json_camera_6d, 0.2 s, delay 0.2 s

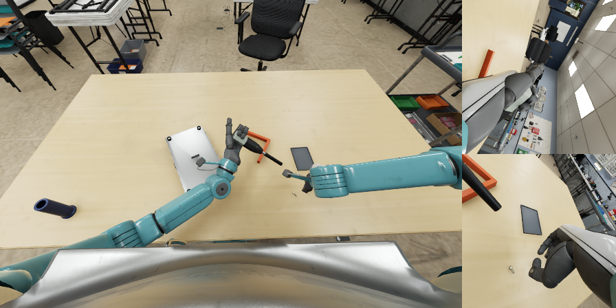R 270 111 571, 0 63 78, 61 -62 49, 3, tips 17 33 106, 18 61 108, 6 43 74. L 53 -99 508, 50 -74 -46, -11 47 -87, 0, tips 66 -94 80, 22 -38 74, 5 -36 72. Base. Head -1 58. Camera 1367, 0 -53 -85
{"right": {"position": [0.270, 0.111, 0.571], "rotation": [-0.790, -0.479, 0.383, 0.613, -0.616, 0.494], "gripper": 0.003, "thumb": [0.017, 0.033, 0.106], "index": [0.018, 0.061, 0.108], "middle": [0.006, 0.043, 0.074]}, "left": {"position": [0.053, -0.099, 0.508], "rotation": [-0.860, -0.485, -0.156, -0.108, 0.473, -0.874], "gripper": 0.000, "thumb": [0.066, -0.094, 0.080], "index": [0.022, -0.038, 0.074], "middle": [0.005, -0.036, 0.072]}, "base": [0.000, 0.000, 0.000], "head": [-0.022, 1.007]}

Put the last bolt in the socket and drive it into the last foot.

{"right": {"position": [0.261, 0.145, 0.570], "rotation": [-0.681, -0.615, 0.397, 0.731, -0.600, 0.324], "gripper": 0.004, "thumb": [0.017, 0.034, 0.106], "index": [0.018, 0.060, 0.108], "middle": [0.006, 0.043, 0.074]}, "left": {"position": [0.053, -0.099, 0.507], "rotation": [-0.861, -0.485, -0.154, -0.109, 0.471, -0.875], "gripper": 0.000, "thumb": [0.065, -0.095, 0.080], "index": [0.022, -0.040, 0.068], "middle": [0.005, -0.039, 0.066]}, "base": [0.000, 0.000, 0.000], "head": [-0.022, 1.007]}
